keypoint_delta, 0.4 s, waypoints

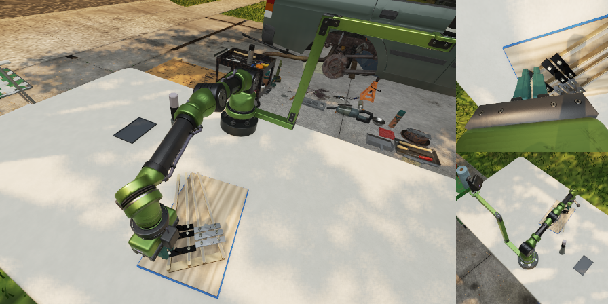R -110 520 189, 7 100 -2, 37 0 93, 10. Camera 562, 6 69 72, 100 -8 0

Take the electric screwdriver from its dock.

R502477506498499500498499500
